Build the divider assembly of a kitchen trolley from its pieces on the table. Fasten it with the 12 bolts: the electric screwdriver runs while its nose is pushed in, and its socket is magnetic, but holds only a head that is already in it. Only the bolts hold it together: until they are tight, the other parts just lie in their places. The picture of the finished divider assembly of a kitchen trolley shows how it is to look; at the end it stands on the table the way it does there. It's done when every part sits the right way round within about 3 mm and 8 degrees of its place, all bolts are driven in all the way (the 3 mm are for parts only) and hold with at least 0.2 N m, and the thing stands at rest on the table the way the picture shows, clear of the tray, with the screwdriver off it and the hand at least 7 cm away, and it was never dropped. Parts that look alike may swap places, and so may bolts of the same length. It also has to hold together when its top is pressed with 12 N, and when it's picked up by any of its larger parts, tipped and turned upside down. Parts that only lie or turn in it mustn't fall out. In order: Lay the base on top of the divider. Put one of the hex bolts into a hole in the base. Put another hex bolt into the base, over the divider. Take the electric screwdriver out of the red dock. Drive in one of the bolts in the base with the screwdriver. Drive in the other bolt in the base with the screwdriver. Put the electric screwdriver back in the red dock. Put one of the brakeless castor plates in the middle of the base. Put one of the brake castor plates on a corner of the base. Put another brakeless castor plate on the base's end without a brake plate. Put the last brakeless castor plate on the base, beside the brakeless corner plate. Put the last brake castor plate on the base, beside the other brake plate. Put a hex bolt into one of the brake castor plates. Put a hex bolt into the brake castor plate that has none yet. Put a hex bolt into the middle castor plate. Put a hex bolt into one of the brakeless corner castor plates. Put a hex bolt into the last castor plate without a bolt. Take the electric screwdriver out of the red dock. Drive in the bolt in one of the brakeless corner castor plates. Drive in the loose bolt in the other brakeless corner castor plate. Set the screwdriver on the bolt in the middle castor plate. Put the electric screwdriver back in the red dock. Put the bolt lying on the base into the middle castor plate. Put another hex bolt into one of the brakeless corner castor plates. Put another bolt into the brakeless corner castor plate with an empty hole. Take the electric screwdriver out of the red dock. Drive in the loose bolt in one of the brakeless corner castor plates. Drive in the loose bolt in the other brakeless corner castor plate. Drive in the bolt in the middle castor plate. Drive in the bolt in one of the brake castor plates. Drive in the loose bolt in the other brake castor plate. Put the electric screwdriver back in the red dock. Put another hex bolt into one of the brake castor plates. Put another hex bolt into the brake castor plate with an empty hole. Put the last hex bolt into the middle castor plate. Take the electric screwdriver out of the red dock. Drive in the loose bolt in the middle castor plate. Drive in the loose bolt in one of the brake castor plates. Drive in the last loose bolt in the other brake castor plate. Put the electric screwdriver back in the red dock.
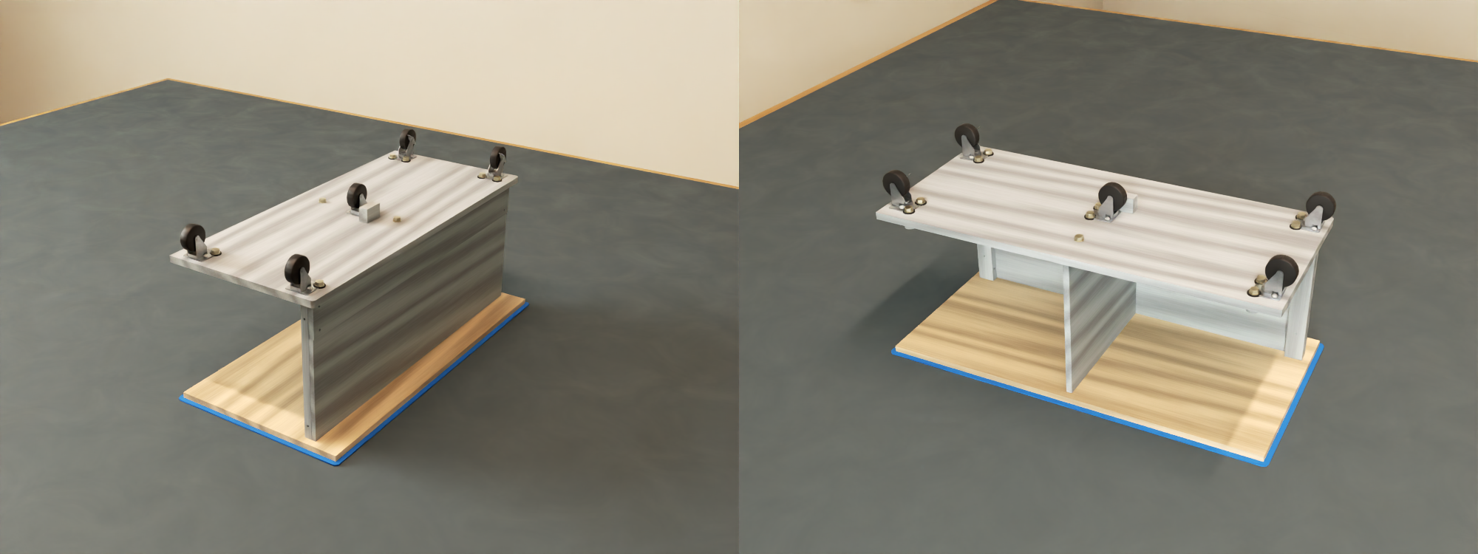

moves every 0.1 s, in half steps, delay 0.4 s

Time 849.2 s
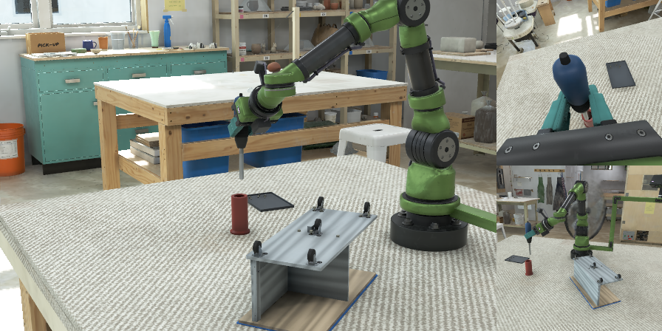C513 R495568646460554574589502546032e582502624

R552482406497472499500
R558482407497472499500
R561484410500472500500
R563488413502472499500
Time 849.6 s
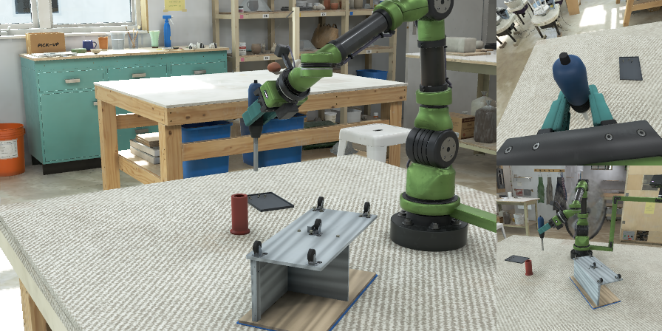C513 R504560627444556561576505565032e596499630

R563498420503470501500
R561508429505468501500
R549520444505470501500
R534530460505474501500
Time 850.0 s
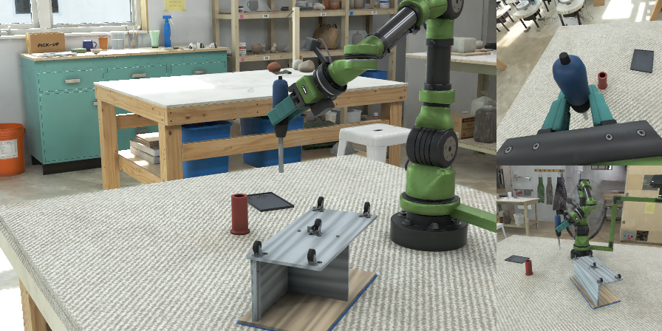C513 R517556607433557547560505580032e603499635

R522530474505480501500
R513524486504488500500
R506514494503494501500
hold
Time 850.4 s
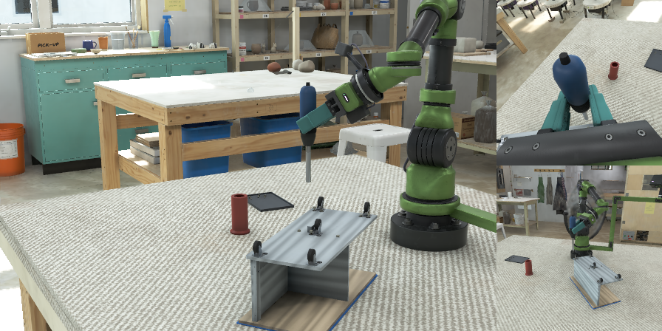C513 R529559593423555533541503591032e606499638

hold
R498500501
hold
hold
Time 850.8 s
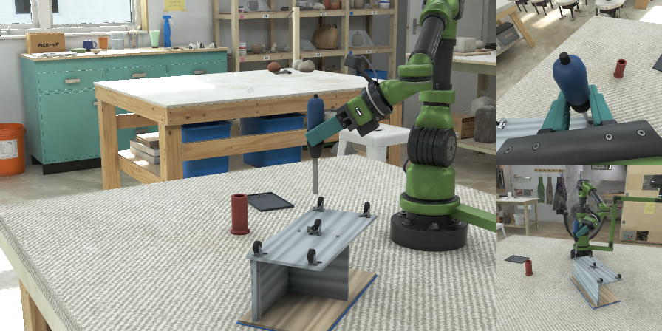C513 R531563590420553528533500594032e606499638

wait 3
R500504500
R500514500
R500520500
R500520500
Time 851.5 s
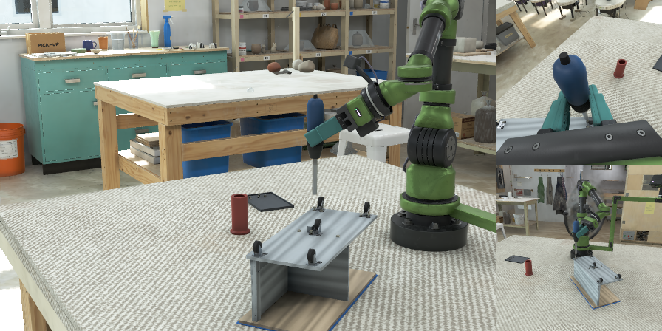C513 R531563590420553528533500594032e606499638

R500516500
R502512499
R502508499
R500506500
